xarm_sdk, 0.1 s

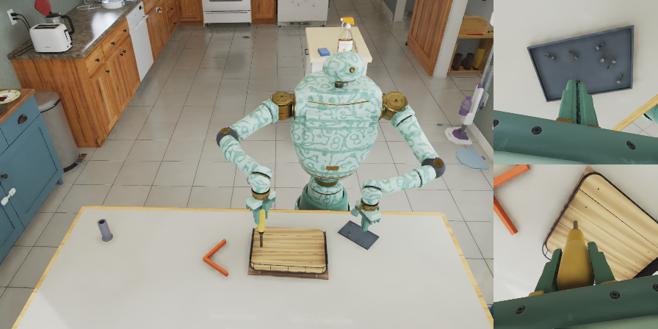R 535 -316 200, 0 -1 -100, -71 70 -1, 34. L 423 118 47, 2 -1 -100, -90 -44 -2, 2. Base. Camera 1642 -248 1305, -79 -8 -60, -7 100 -4
right.set_servo_cartesian([535.0, -315.6, 199.8, -179.6, 0.0, -134.8])
right.set_gripper_position(263)
left.set_servo_cartesian([423.2, 118.4, 47.1, -179.1, -1.2, -64.0])
left.set_gripper_position(15)
base.move(0.0, 0.0, 0.0)

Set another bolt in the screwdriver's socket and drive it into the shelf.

right.set_servo_cartesian([534.3, -314.8, 193.3, -180.0, -0.2, -134.8])
right.set_gripper_position(2)
left.set_servo_cartesian([442.4, 98.3, 62.6, -177.7, -4.1, -46.1])
left.set_gripper_position(22)
base.move(0.0, 0.1, 0.0)
